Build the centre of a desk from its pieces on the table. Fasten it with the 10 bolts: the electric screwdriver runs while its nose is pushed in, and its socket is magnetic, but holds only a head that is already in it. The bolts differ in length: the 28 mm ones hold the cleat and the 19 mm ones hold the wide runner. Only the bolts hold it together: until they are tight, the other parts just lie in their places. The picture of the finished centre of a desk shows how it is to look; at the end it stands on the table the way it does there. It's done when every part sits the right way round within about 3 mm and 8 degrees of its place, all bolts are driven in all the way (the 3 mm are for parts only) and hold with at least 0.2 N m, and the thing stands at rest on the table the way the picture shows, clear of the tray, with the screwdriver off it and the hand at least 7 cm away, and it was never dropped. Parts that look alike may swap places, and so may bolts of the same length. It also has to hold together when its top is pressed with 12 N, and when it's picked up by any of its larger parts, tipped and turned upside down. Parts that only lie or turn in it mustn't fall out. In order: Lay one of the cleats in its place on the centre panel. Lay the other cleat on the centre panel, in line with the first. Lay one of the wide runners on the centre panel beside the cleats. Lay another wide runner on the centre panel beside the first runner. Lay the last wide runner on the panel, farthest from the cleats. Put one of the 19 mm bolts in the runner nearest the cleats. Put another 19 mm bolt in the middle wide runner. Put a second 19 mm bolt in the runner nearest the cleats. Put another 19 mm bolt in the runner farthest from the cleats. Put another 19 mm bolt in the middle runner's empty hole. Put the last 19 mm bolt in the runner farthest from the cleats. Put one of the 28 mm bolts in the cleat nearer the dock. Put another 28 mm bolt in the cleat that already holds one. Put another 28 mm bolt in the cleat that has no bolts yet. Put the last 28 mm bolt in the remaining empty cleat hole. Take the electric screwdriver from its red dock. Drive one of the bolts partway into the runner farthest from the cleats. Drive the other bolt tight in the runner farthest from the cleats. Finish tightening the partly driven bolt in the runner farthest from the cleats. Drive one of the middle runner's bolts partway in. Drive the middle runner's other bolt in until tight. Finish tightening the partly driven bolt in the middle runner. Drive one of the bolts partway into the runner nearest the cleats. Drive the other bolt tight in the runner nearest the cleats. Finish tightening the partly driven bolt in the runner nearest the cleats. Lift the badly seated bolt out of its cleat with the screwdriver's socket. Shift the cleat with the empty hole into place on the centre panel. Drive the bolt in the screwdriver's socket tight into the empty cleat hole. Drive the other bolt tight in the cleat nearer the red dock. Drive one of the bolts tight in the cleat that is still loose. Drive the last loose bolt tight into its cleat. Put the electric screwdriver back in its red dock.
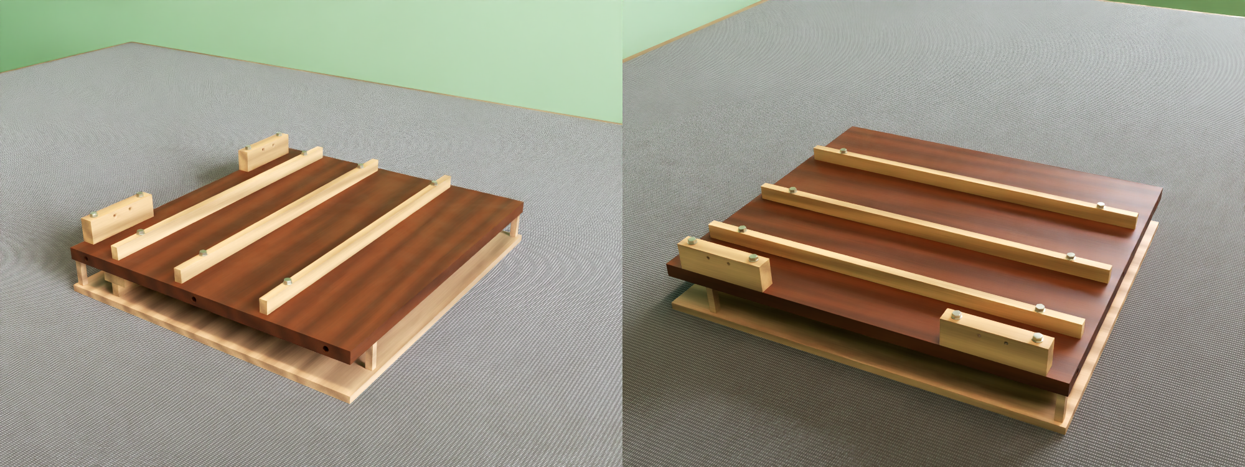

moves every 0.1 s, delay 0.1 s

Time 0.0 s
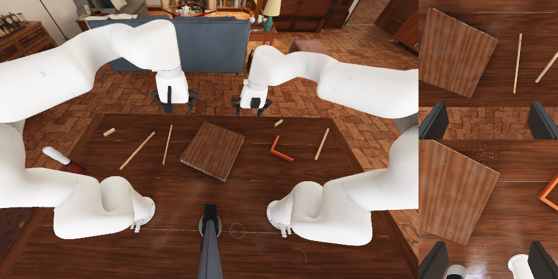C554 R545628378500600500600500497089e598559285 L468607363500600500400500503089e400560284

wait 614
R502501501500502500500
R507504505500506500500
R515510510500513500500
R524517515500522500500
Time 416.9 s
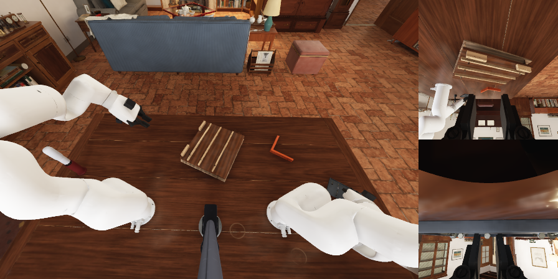C554 R679694308550564558424500565015e615585236 L423639377564577498503500600030e404560278

hold
R500500499500500501497
hold
R500503499
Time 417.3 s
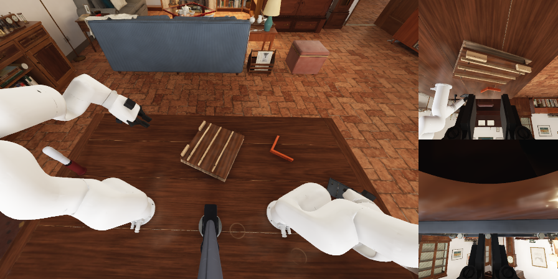C554 R679694308550564559424499565007e615585236 L423639377564577498503500600030e404560278

R500502500
hold
R500501500
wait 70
R500497501
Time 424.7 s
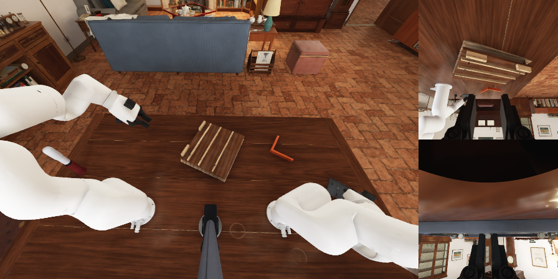C554 R679694308550564559424499565006e615585236 L423639377564577498503500600030e404560278

R499492501499501500500
R497484505497501502500
R494477510495503506500
R489478518493504510500
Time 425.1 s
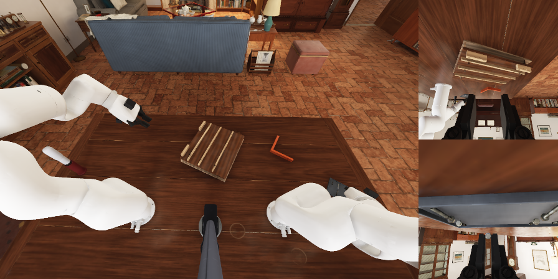C554 R679689309549567556425499566006e612580239 L423639377564577498503500600030e404560278

R484485524490505513500
R482490526489506514500
R479496529488507516500
R480499529487507516500e479495502
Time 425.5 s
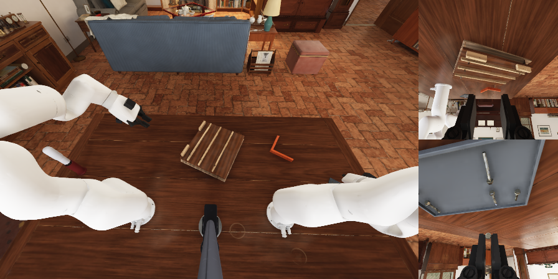C554 R671683319538583541432495573006e600563262 L423639377564577498503500600030e404560278

R481496529488508515500
R478493533489509515500
R470494539489509516500
R465495543490510516500
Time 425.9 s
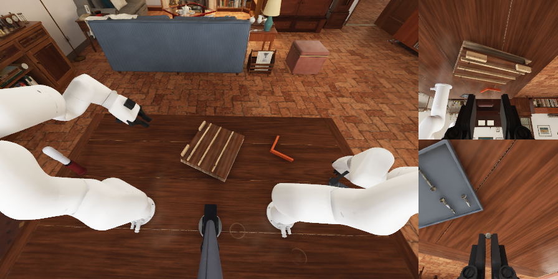C554 R662682333521595521443494582006e594562261 L423639377564577498503500600030e404560278

R464497542492510515500
R462498538494510512500e510497524
R461497534496510509500
R458496535497510507500
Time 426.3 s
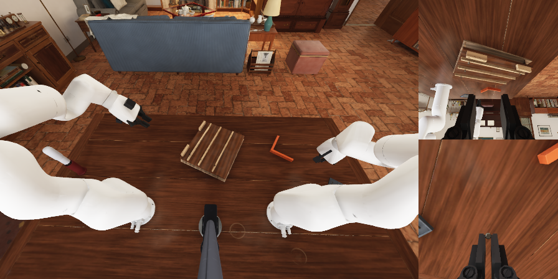C554 R645681350504600508458494591006e599561270 L423639377564577498503500600030e404560278

R458496534498510505500
R458496535500510503500
R459497532500510501500
R458496531500510500500
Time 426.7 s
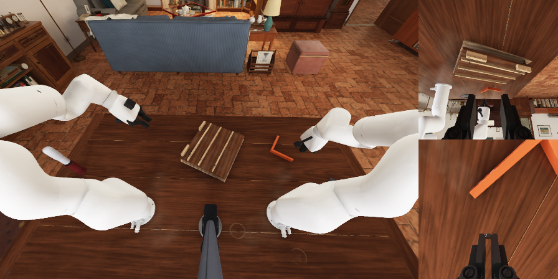C554 R627679364498600506473494596006e598559279 L423639377564577498503500600030e404560278

R457495528500509500500
R458495527500509500500
R456495527501509500500
R455495524501510501500
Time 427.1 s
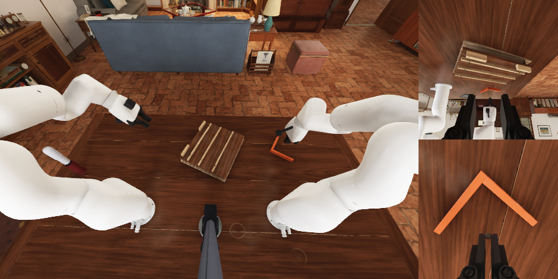C554 R608677377500600505487495599006e593558287 L423639377564577498503500600030e404560278

R455494522500510502500
R453494522500509502500
R455496521501509503500
R454497520501509505500
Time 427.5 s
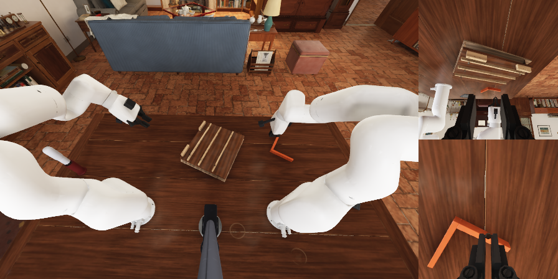C554 R588675387498600506502494600006e587558293 L423639377564577498503500600030e404560278

R450497520501509506500
R449497517502509508500
R448497513503509509500
R450495511503510510500
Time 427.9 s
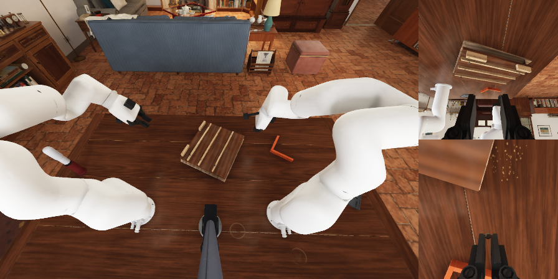C554 R567673395489599509517493598006e580559299 L423639377564577498503500600030e404560278

R448494510503509511500
R451495509505509513500
R450496507506509514500
R452498505506510515500
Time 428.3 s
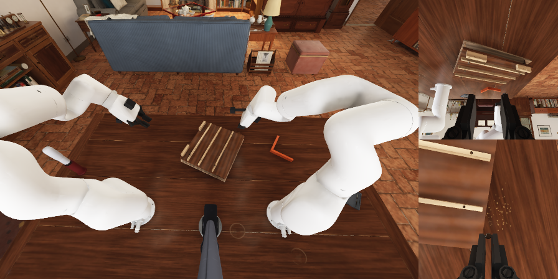C554 R544671399474595517532492594006e576560301 L423639377564577498503500600030e404560278

R450499504507509515500
R458505503506508513500e482505506
R465512503505506510500
R478517502504504506500
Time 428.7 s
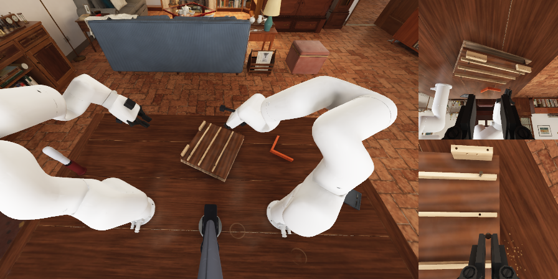C554 R524672401458586528545493589006e570561303 L423639377564577498503500600030e404560278

R488518500502502504500
R495513500501501502500
R498507500
R500503500
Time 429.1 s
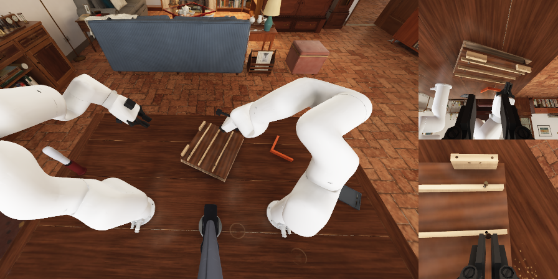C554 R519679401455583532548493587006e564564307 L423639377564577498503500600030e404560278

R500501500
hold
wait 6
R500501500
R499503500
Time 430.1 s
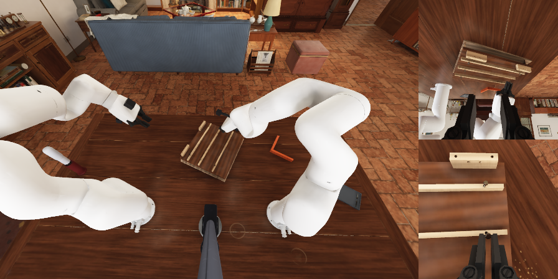C554 R519679401455583532548493587006e564565308 L423639377564577498503500600030e404560278

R498504500
hold
hold
hold
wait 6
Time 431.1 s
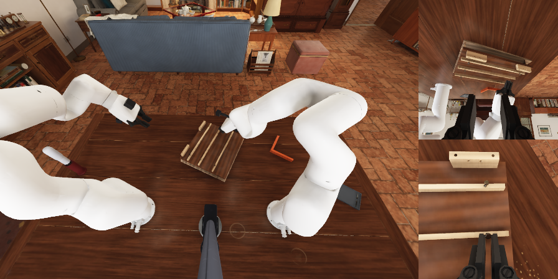C554 R518680401455583532548493587006e563565308 L423639377564577498503500600030e404560278

hold
R500501500
R500502500
R500502500
R500502500
R500502500
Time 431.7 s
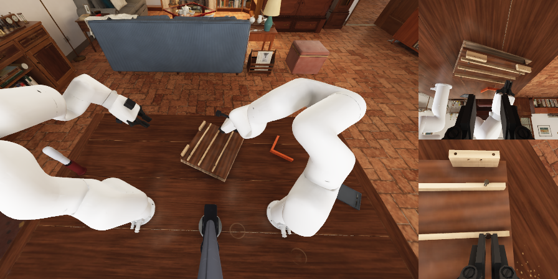C554 R518681401455583532548493587006e563565309 L423639377564577498503500600030e404560278

R500502500
R500502500
R500502500
R500502500
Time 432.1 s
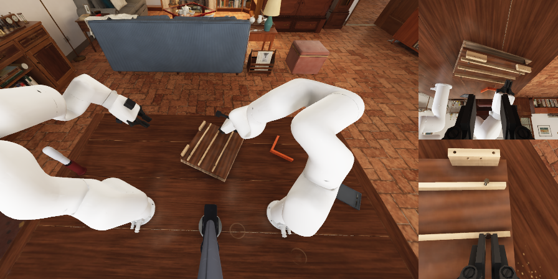C554 R518682401455583532548493587006e562566309 L423639377564577498503500600030e404560278

R500502500
R500503500
R500502500
R501502500
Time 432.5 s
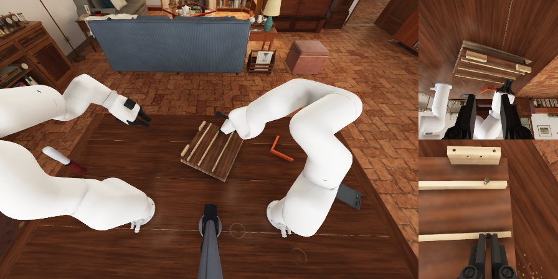C554 R518683401455583532548493587006e562566310 L423639377564577498503500600030e404560278

R501502500
hold
hold
hold
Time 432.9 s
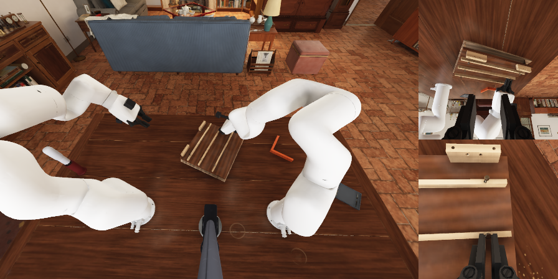C554 R519684401455583532548493587006e561566310 L423639377564577498503500600030e404560278

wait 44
R500500500500501500511
hold
hold
hold
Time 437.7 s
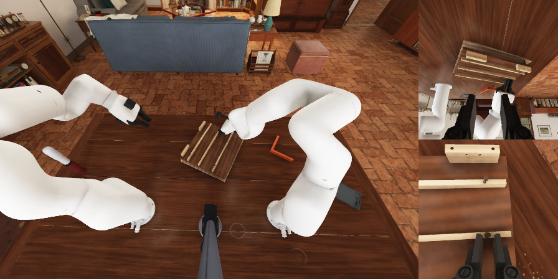C554 R519683401455583532549493587017e561566310 L423639377564577498503500600030e404560278

R500499500
R501496500
R504492499500499499500
R511486496498497496500
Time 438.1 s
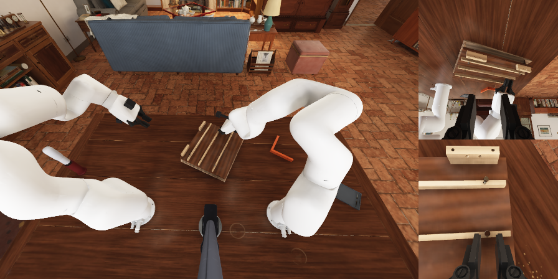C554 R519682401455583532549492587017e562566310 L423639377564577498503500600030e404560278

R520483492497494492503
R532487488495491487503
R543495482493489483497
R549498481493488482500
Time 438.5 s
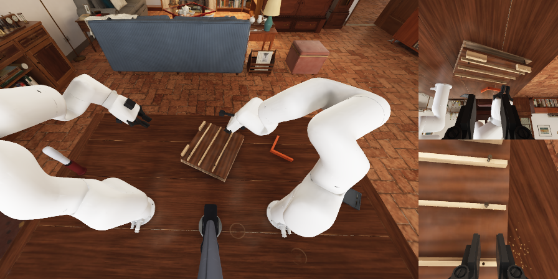C554 R530677397466591523538491592021e568562304 L423639377564577498503500600030e404560278

R548501479493487483495
R551502477494487484500
R552503474495487486500
R550504473497487489500
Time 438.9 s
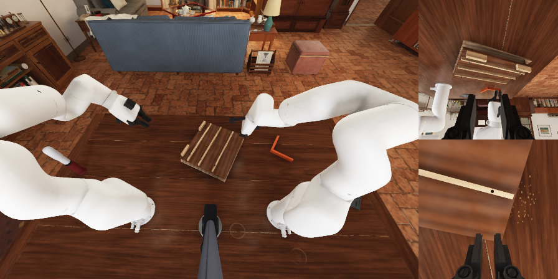C554 R551677387486598511518492598013e578559297 L423639377564577498503500600030e404560278

R548504474498486492500
R549504475498486494500
R550504475499487495500
R551502474499487496500
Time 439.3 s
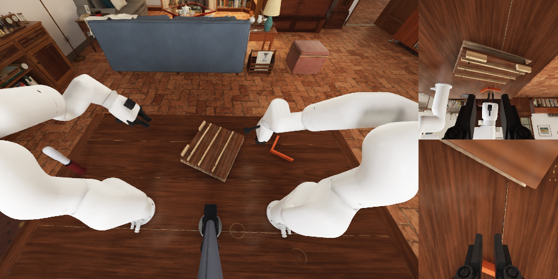C554 R573679376495600506497493600013e589558289 L423639377564577498503500600030e404560278

R549500474500487497500e525505469
R548501473500487498500
R544504472499487498500
R545504473500487498500
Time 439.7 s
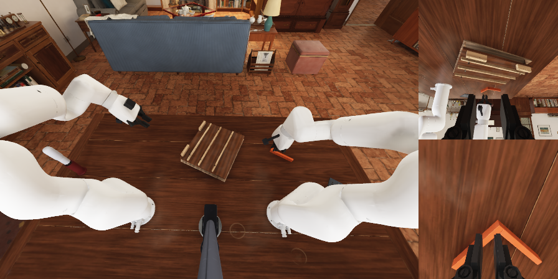C554 R594680364498600506477494597013e599560275 L423639377564577498503500600030e404560278

R547504471501487498500e509510466
R545503469501486497500
R544502469502486495500
R542502469503487493500
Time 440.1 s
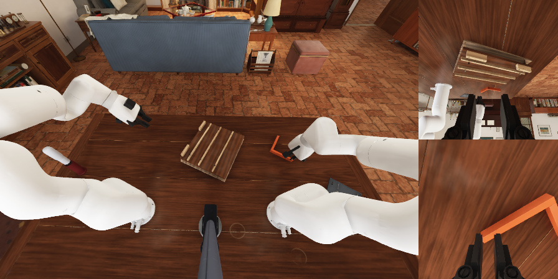C554 R614681351500600508457493590013e603565260 L423639377564577498503500600030e404560278

R542502469504487492500e485515463
R542502468506487489500
R542502467509487486500
R544501467513486483500e457516471
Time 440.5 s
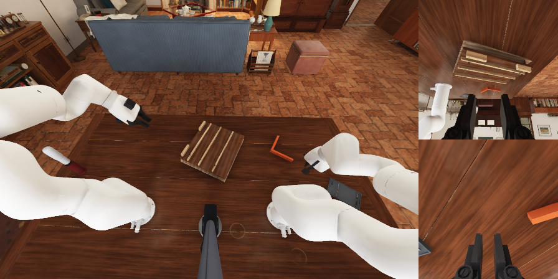C554 R632682337511598517439493579013e596571243 L423639377564577498503500600030e404560278

R545499469517487481500
R540498471519488480500e479506492
R534498471519489480500e494523475
R530503473517490482500
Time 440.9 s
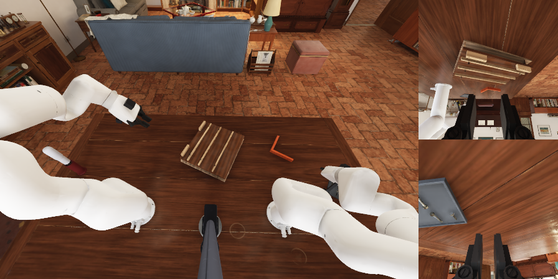C554 R650682324531584545423495564013e582576235 L423639377564577498503500600030e404560278

R526511478515491485500
R518514485511494490500
R510513491506497495500
R503507498502499498500
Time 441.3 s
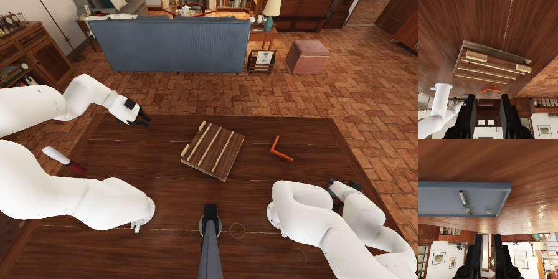C554 R660685316540565564416499554013e584597218 L423639377564577498503500600030e404560278

R501503499
R500500500500500500500
R501500499
hold
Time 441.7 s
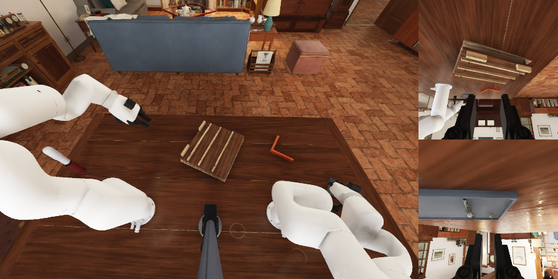C554 R660687315541564565416500553013e584601216 L423639377564577498503500600030e404560278

hold
hold
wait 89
R501502502
R503505505
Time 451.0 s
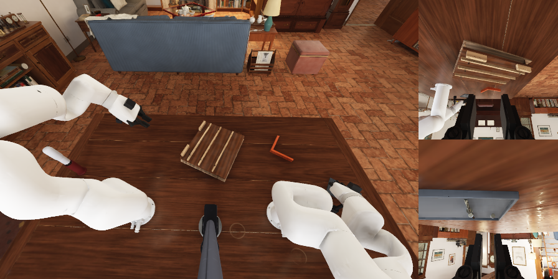C554 R661687315541564565416500554013e584601216 L423639377564577498503500600030e404560278

R504510507
R505513508
R504511507
R502507505
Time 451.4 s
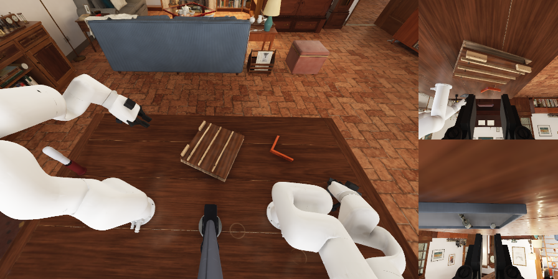C554 R662691319541564565415500553013e586610213 L423639377564577498503500600030e404560278

R501504502
hold
hold
hold
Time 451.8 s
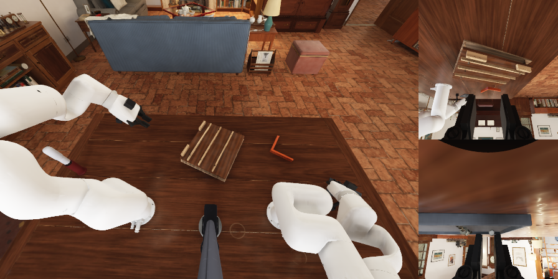C554 R663693319541564565416500554013e587614211 L423639377564577498503500600030e404560278

hold
hold
R499500501
R498500501
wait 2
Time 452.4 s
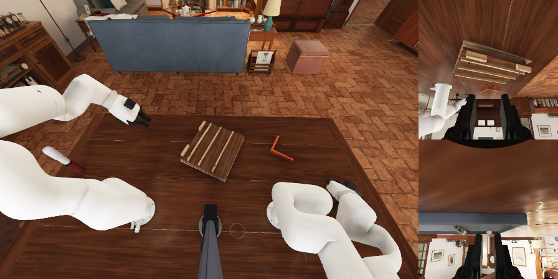C554 R662693320541564565416500553013e587614211 L423639377564577498503500600030e404560278

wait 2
R500501500500500500497
hold
R500501500
R500502500
hold
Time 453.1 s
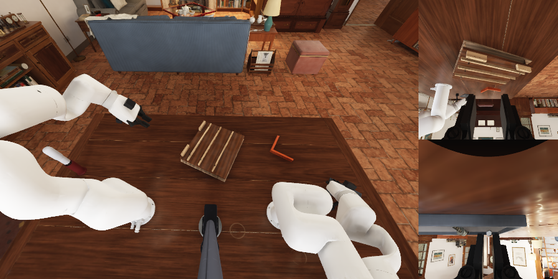C554 R662693320541564565416500554010e587615211 L423639377564577498503500600030e404560278

hold
hold
hold
hold
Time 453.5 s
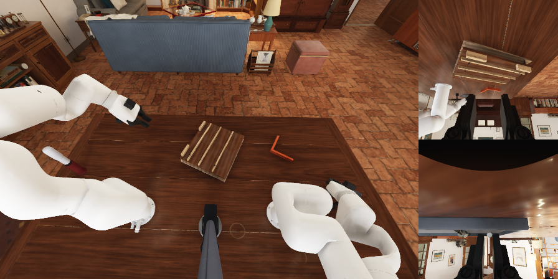C554 R662693319541564565416500554010e587615211 L423639377564577498503500600030e404560278

R500501501
hold
hold
R500502500500500500503
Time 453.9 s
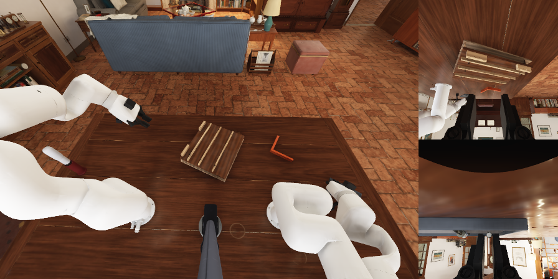C554 R662693320541564565416500553010e587615211 L423639377564577498503500600030e404560278

R500501500500500500503
R500501500500500500503
R500501501500500500497
hold
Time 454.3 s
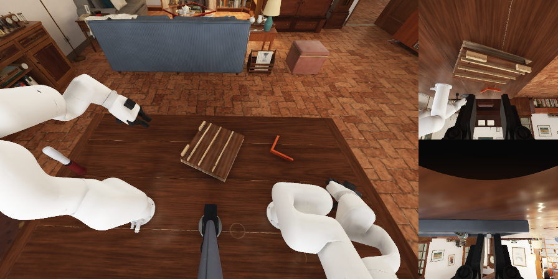C554 R662694320541564565415500553012e587615211 L423639377564577498503500600030e404560278

hold
R500501499500500500497
hold
R500502499
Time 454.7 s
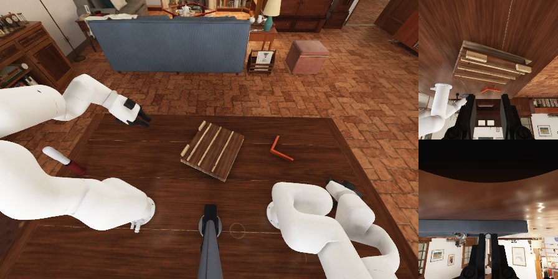C554 R662694320541564565415500553006e587616211 L423639377564577498503500600030e404560278

hold
hold
R500501499
hold
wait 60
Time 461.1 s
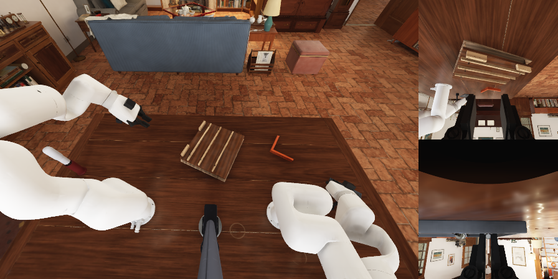C554 R662694320541564565415500553005e586616211 L423639377564577498503500600030e404560278

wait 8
R500498500499501501500
R500493500
R496484505497502503500
R492478510493505506500
